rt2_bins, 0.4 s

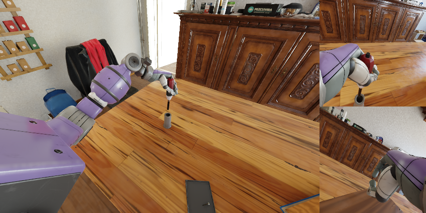R 539 -350 303, 51 13 -85, 86 0 51, 1, tips 18 35 107, 18 59 108, 6 43 74, -10 40 66. L 584 273 242, -1 -67 -74, -100 2 0, 0, tips 15 -42 122, 23 -48 124, 6 -47 123, -10 -44 56. Base. Head 35 40. Camera 155 49 565, 62 44 -65, 58 -81 0

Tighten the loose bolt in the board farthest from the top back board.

0 128 128 128 128 128 128 251 128 128 128 128 128 128 128 128 128 128 128 128 116 106 168 124 131 94 255 128 128 128 128 128 128 128 128 128 128 128 128 128 128 128 128 128
